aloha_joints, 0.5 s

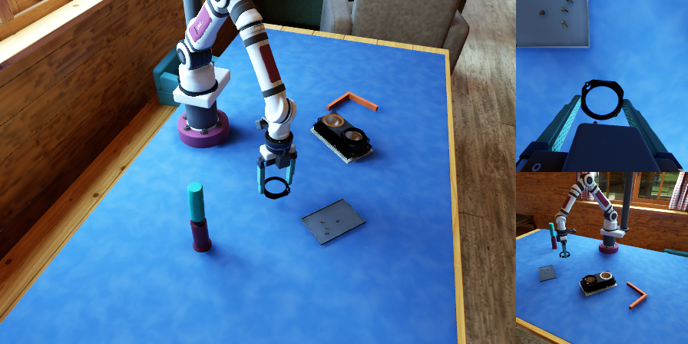R joints 35 35 109 -12 42 3, 313 -218 66, -1 0 -100, -73 -68 1, 72. Camera 486 -901 814, -22 67 -71, 95 31 0
[0.603, 0.608, 1.911, -0.207, 0.730, 0.046, 0.90]

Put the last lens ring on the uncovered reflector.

[0.286, 0.615, 1.835, -0.202, 0.806, 0.276, 0.87]
